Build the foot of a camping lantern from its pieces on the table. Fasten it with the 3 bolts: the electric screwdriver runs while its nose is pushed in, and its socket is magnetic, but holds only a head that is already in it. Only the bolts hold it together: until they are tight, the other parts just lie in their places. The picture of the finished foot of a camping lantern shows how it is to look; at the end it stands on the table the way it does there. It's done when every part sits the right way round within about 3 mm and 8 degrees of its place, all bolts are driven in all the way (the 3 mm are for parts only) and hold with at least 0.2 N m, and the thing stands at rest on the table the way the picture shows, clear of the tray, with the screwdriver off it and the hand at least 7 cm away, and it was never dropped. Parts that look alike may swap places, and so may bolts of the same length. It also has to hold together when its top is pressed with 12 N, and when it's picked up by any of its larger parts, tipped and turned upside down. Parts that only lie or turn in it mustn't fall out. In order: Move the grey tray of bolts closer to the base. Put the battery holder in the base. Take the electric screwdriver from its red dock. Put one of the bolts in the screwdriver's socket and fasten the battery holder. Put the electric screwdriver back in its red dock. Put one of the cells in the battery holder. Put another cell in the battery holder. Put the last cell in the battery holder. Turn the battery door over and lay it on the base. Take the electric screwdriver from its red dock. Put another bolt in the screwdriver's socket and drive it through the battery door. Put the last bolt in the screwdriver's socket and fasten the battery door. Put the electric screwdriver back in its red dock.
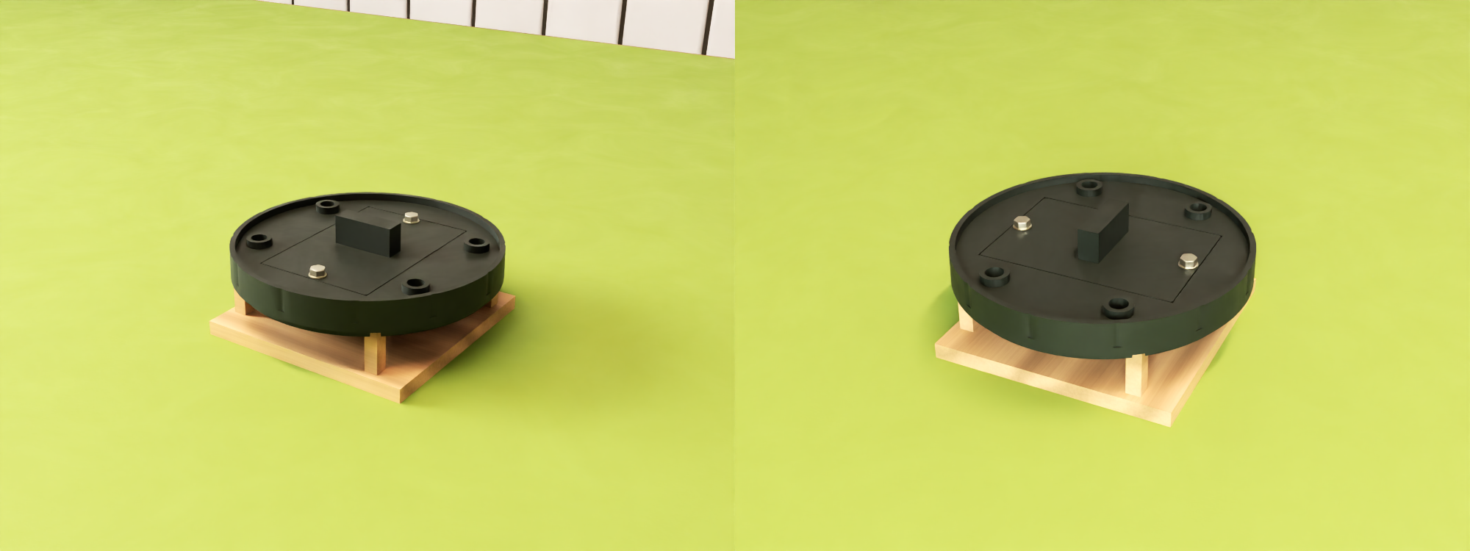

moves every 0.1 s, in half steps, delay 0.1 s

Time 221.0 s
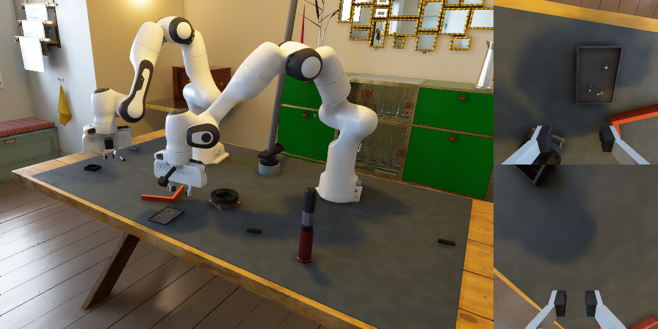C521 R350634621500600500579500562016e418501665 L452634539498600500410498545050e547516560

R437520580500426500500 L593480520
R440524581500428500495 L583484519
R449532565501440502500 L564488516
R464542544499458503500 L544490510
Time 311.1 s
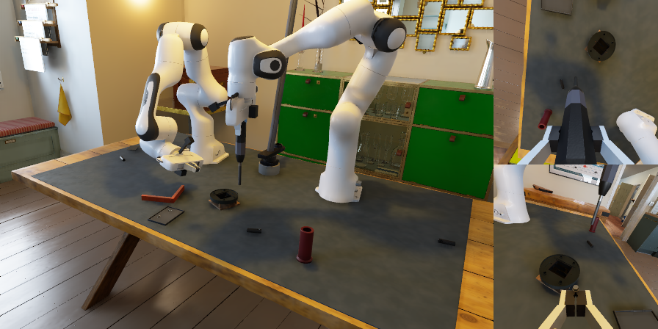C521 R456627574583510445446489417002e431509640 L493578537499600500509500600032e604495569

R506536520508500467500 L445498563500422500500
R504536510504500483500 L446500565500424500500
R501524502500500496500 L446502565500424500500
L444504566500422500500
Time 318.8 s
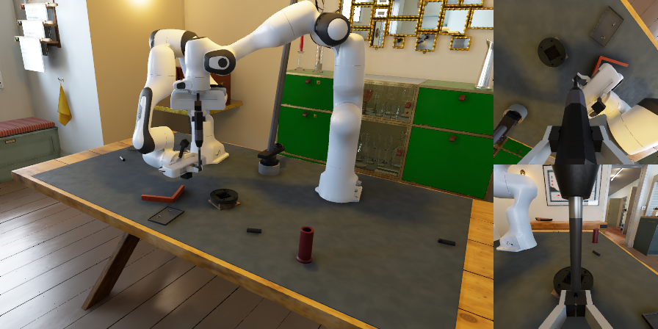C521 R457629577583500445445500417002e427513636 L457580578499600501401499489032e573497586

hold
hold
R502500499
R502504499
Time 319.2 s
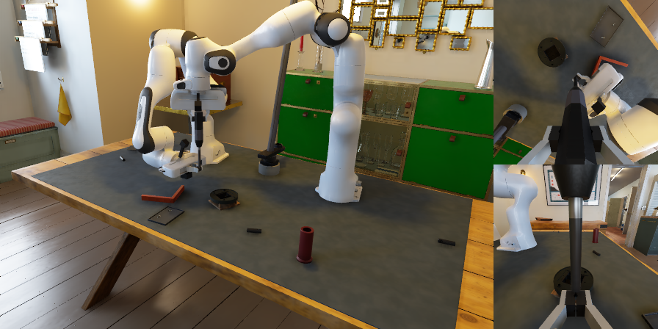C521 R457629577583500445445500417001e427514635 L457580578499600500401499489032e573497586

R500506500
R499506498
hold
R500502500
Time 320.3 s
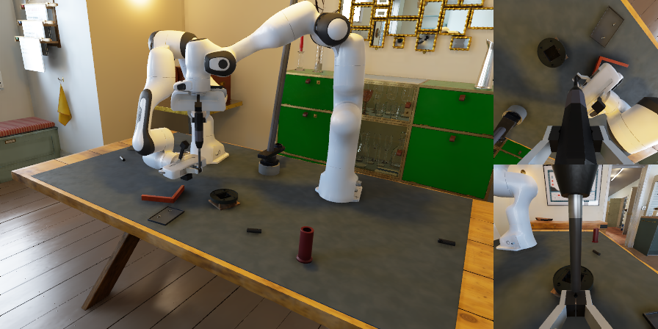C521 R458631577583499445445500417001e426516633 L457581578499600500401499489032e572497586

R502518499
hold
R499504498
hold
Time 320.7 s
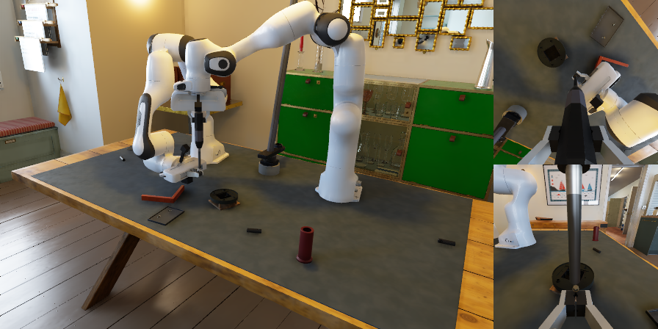C521 R458634577583499445445500417002e425518632 L457581578499600500401499490032e573497586

hold
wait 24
R501498502
R499494503
R498490504
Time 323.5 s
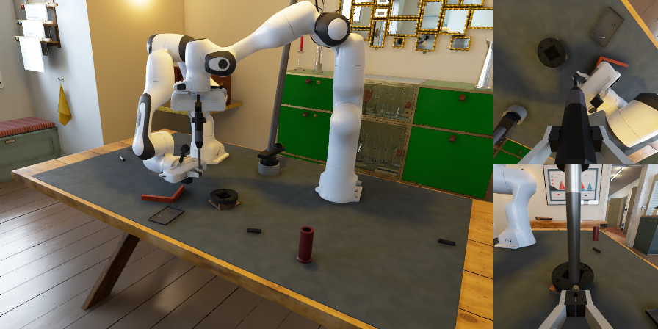C521 R458634577583500445445500417002e425517632 L457581578499600500401499490032e573497586

R498490504
R498490504
hold
hold
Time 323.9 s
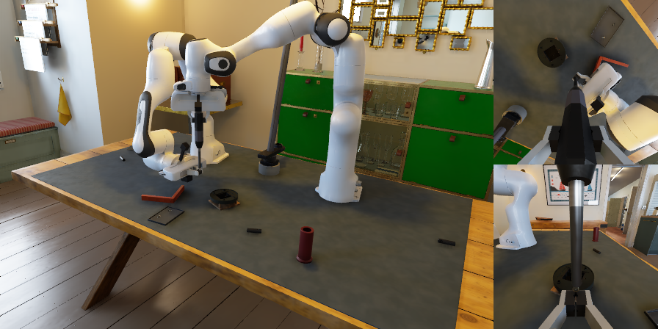C521 R457632578583500445445500417002e426516634 L457581578499600500401499490032e573497586

hold
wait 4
R501500497
hold
hold
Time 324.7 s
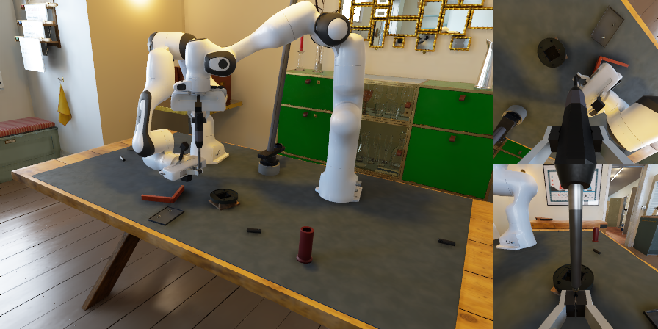C521 R457632577583500445445500417002e426516633 L457581578499600500401499490032e573497586

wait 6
R500498500
R500496500
R499494498
R499494498
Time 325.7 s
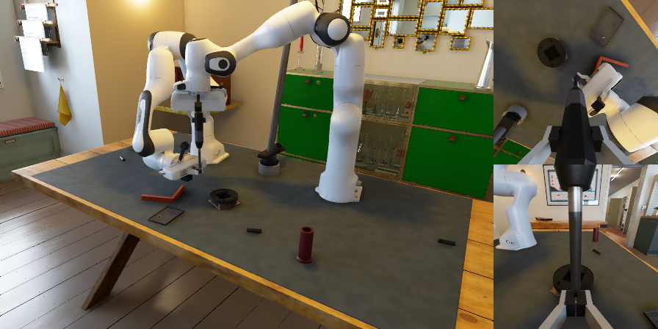C521 R457631577583500445445500417002e426515634 L457581578499600500401499490032e573497586

R500494500
R501494502
R500494500
R500494500
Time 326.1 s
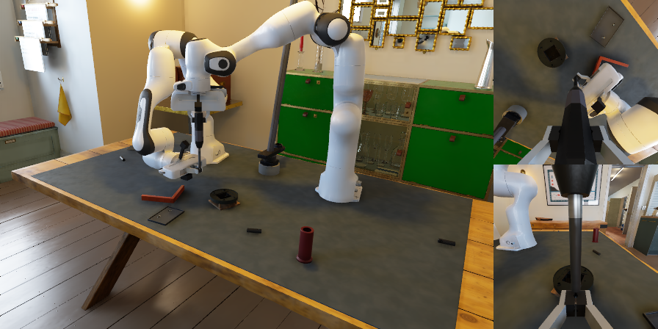C521 R457630577583500445445500417002e426514635 L457581578499600500401499490032e573497586

R500494500
R500492500
R500492500
R500492500
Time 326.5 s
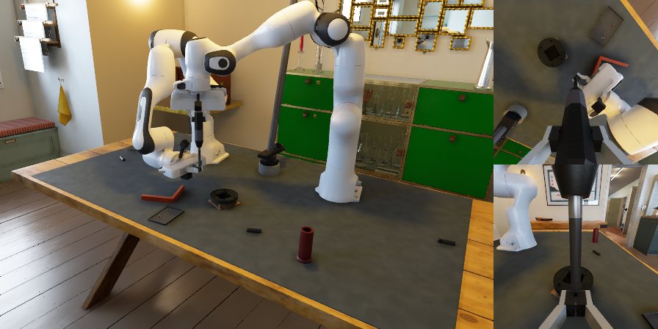C521 R457629577583500445445500417002e427514635 L457580578499600500401499490032e573497586

R502492499
hold
hold
hold
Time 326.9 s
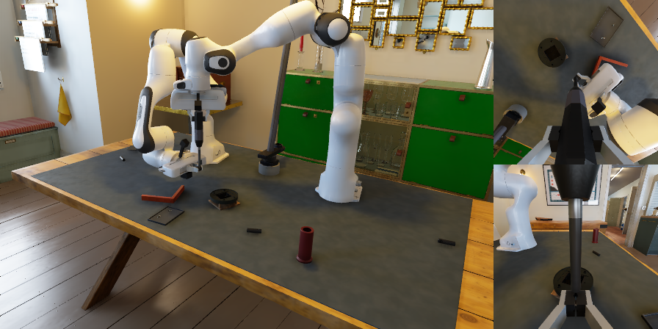C521 R457629577583500445445500417002e427513636 L457580578499600500401499489032e573497586

R500500500
R500502500
R500504500
R500506500
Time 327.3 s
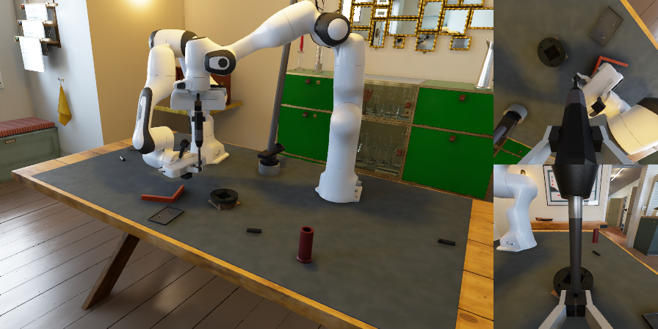C521 R457630577583500445445500417002e427514635 L457580578499600500401499490032e573497586

hold
hold
hold
hold
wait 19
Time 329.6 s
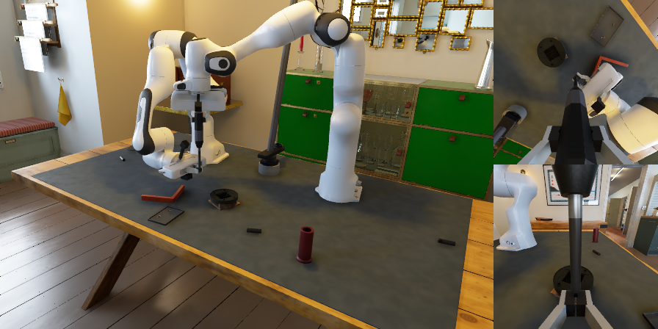C521 R457630577583500445445500417002e426514635 L457581578499600500401499490032e573497586

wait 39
R500500500500500500514
R500500500500500500512
hold
hold
L505498497
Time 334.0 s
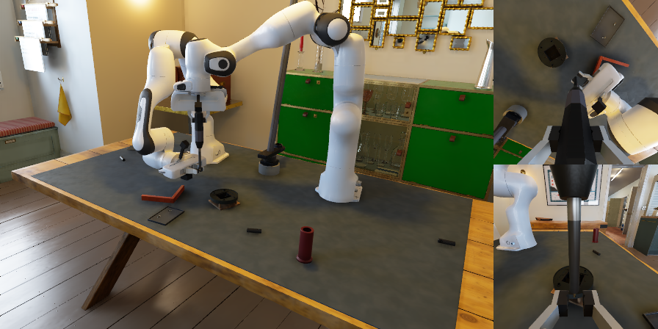C521 R457630577583500445445500417016e426514635 L457581578499600500401499490032e572497586

L515500493
L534506486
L557514478
R506504498502500503506 L575518472
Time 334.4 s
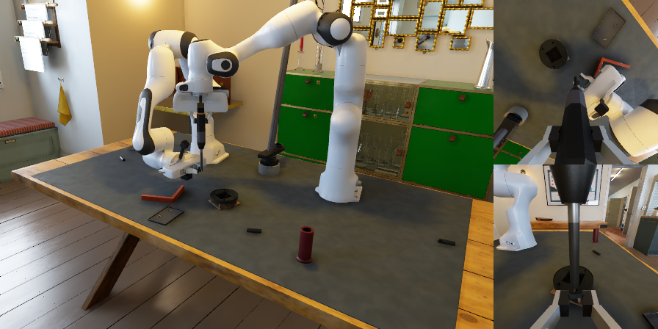C521 R457630577583500445445500417014e426514635 L462583576499600500401499490032e578495584

R518512491505500508500 L582518469e569488466
R534522483512500516518 L580522469
R549532476518500524500 L572528471
R557534471518500529512 L553532479
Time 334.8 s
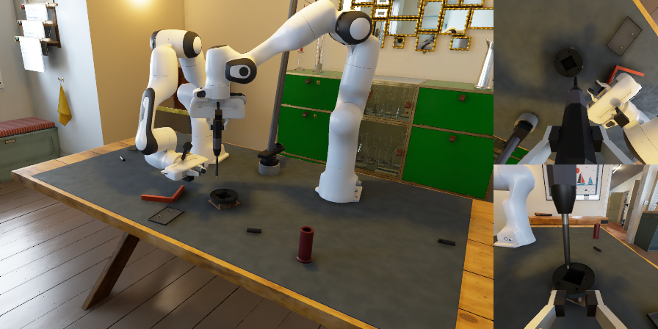C521 R464635574583513445445501417032e432513635 L480589569498600500401498490032e592493577

R557536467519500530500 L528536487
R550538471516500525503 L511536495
R538536478511502517500e536510482 L504528500
R526534486505502508500 L500514500
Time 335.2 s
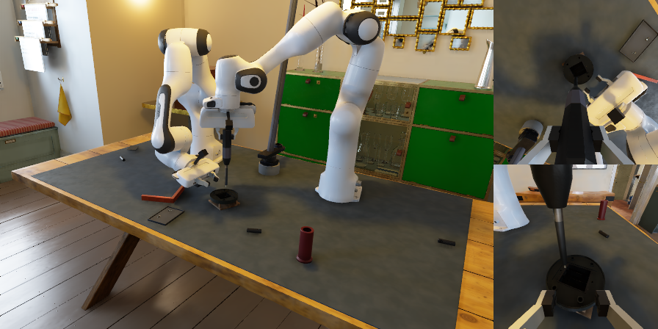C521 R473641569580531448445500416044e440513632 L484595567499600500401499490032e592493577

R517526489
R508518495501500502500
R503510498
R502506499
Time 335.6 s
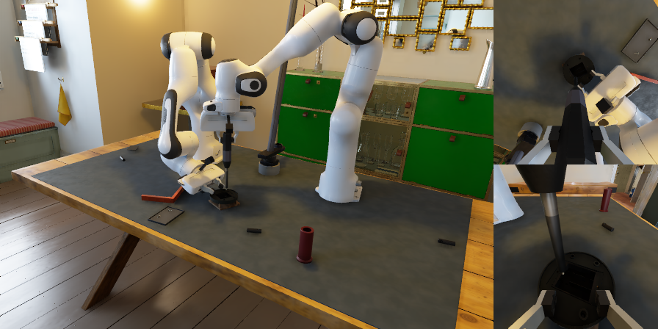C521 R477647567579534448445500417044e442516629 L484597567499600500401499490032e591494578

R499504498
R500504500
R500506500
R500508500
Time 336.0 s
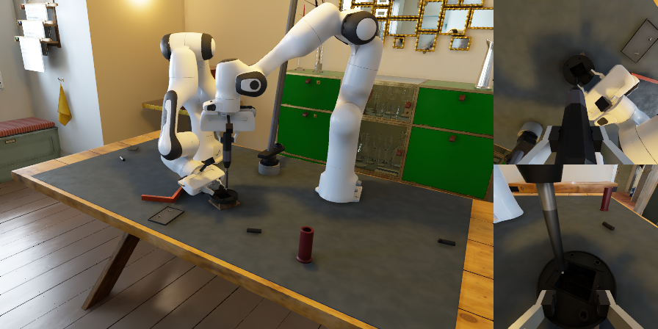C521 R476647567579533448445501417044e442516629 L484597567499600500401499490032e591494578

R500508500
R500508500
hold
R500508500
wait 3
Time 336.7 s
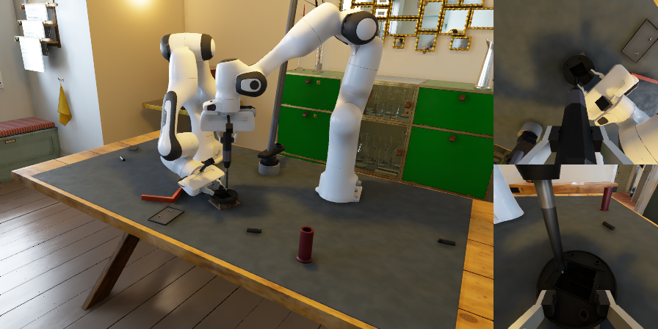C521 R476647567579533449445501416045e441517628 L484597567499600500401499490032e591494578

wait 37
L500504500
L501514497
L501522497
L501524497
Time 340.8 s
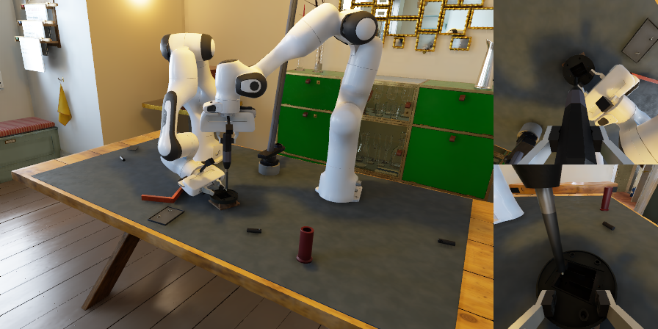C521 R477647567579533448445501416045e441517628 L484599567499600500401499490032e590494578

L499522498
L499520498
L500514500
hold
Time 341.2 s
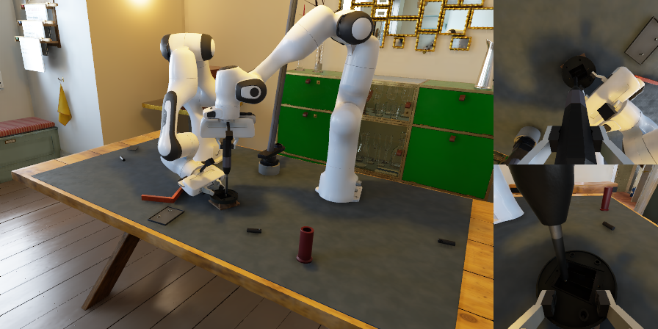C521 R477647567579533448445501416045e441517628 L484604566499600500401499490032e587494579

hold
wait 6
L498498501
hold
hold
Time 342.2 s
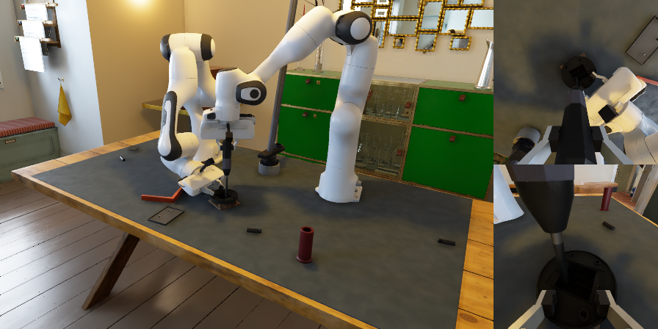C521 R477647567579533448445501416045e441517628 L484604567499600500401499489032e586494579

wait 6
L500500500
L502502499
L502502499
L500502500
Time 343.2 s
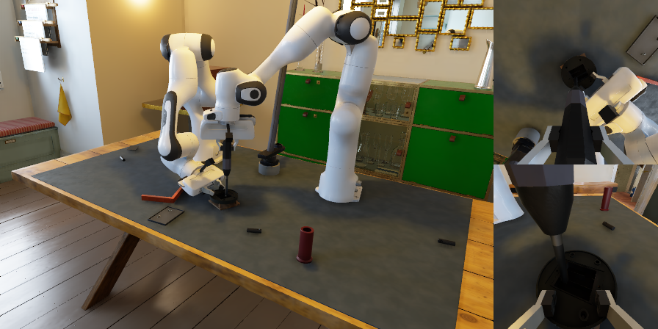C521 R477647567579533448445501416045e441517628 L484605566499600500401499490032e586494579

L498502501
L498502501
L500500500
hold
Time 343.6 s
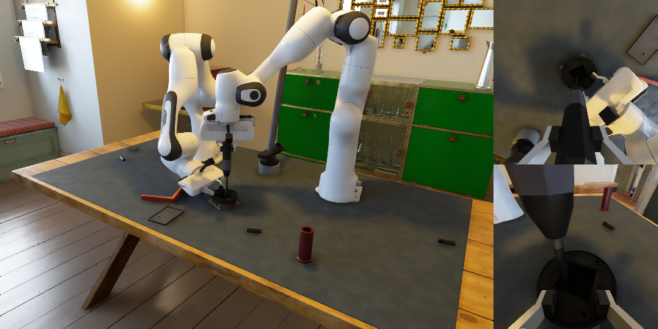C521 R477647567579533448445501416045e441517628 L484606566499600500401499490032e586494579

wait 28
L500500500
L500502500
L500504500
L500504500
